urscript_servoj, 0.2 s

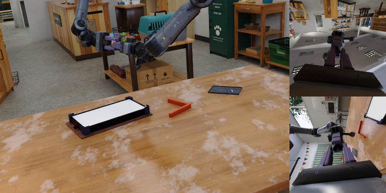R joints 9 51 -72 82 -49 53 -119, 128 -144 269, -27 96 -7, 20 -2 -98, 34. L joints -21 14 -44 76 -36 34 -37, 127 -122 269, 26 -96 7, 94 27 19, 19. Torso joints 726. Base. Camera 794 1343 583, -44 -83 -35, -86 50 -10
servoj([0.1606, 0.8917, -1.2510, 1.4339, -0.8536, 0.9194, -2.0749]) # right
rq_move(163) # right
servoj([-0.3619, 0.2405, -0.7705, 1.3305, -0.6301, 0.5899, -0.6412]) # left
rq_move(204) # left
set_torso([0.726])
set_base([0.000, 0.000, 0.0000])

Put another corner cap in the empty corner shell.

servoj([0.1629, 0.8898, -1.2522, 1.4320, -0.8549, 0.9203, -2.0751]) # right
rq_move(170) # right
servoj([-0.3613, 0.2418, -0.7703, 1.3313, -0.6313, 0.5897, -0.6408]) # left
rq_move(211) # left
set_base([0.002, 0.001, -0.0292])
